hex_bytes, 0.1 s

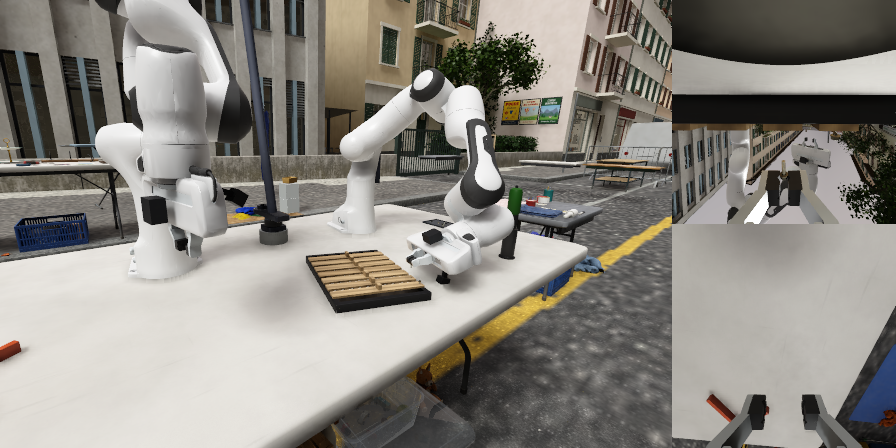R -232 164 487, 0 100 0, 74 0 -67, 30. L 198 285 759, -91 32 -28, 29 0 -96, 6. Camera 355, 0 25 97, 100 -2 0

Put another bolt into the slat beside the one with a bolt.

7FF7FF800800800801A0C8297FC801801800800EEE
